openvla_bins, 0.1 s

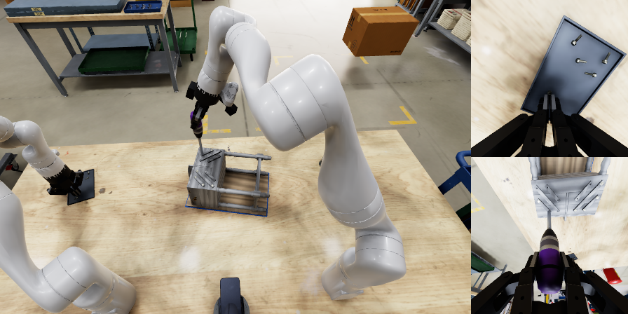R -122 -119 755, -38 53 76, -19 76 -62, 33. L -623 131 918, 0 63 77, 67 -57 47, 2. Camera 821, 0 -63 -77

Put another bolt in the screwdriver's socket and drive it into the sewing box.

128 126 125 128 128 128 65 131 125 124 128 132 130 6
